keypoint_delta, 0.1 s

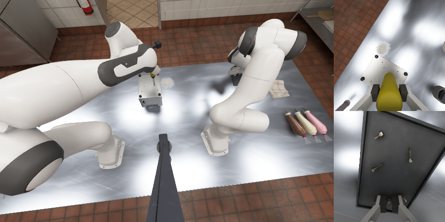R 608 872 716, 0 100 0, -97 0 -26, 9. L -85 536 508, 37 89 28, 59 0 -81, 32. Camera 889, 0 92 39, 100 0 0

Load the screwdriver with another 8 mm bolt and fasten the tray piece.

R500500500491500498509500503 L500501501481500524519500472
